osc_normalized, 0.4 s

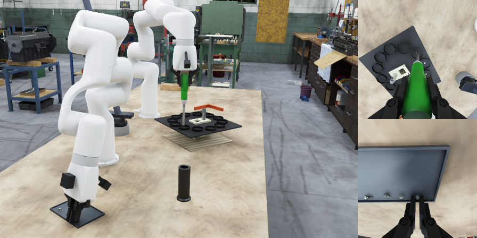R 160 -769 31, -15 -27 -95, 87 -49 0, 6. L 345 -93 306, 1 -2 -100, -95 -30 -1, 34. Camera 630 -1581 596, -19 94 -29, 98 21 2

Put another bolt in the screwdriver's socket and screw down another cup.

[0.000, 0.000, 0.000, 0.000, 0.000, 0.000, 1.00, 0.005, 0.004, 0.105, 0.000, 0.000, 0.000, 1.00]
